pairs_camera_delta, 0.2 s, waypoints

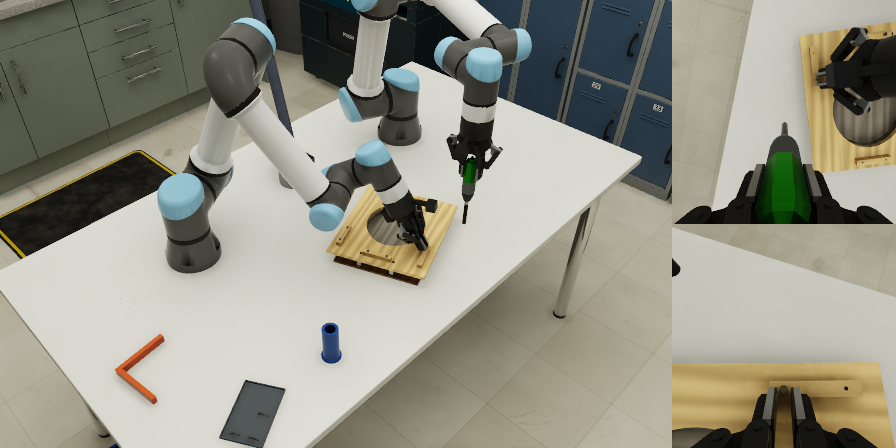R 219 43 1667, 48 77 42, -41 62 -67, 12. L 327 -132 1553, 3 77 64, -85 -31 42, 30. Camera 1202, -3 -76 -65

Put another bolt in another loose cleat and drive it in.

R: position x=+0 y=+0 z=+0 rotation rx=+0.1 ry=+0.0 rz=+0.0 grip=+2 | L: position x=+0 y=-1 z=-1 rotation rx=+0.0 ry=-0.1 rz=+0.1 grip=-12
